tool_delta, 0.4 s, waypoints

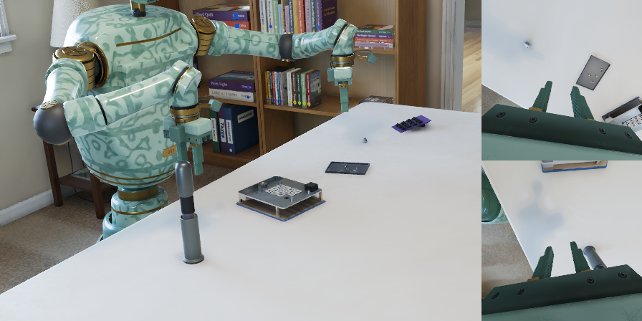R -160 553 1514, 0 100 1, 79 1 -61, 33. L 264 561 1968, 2 100 -2, -17 -2 -99, 37. Base. Camera 1476, -3 34 94, 100 8 0

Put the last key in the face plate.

R500500500 L512465494502498496497 B500501500
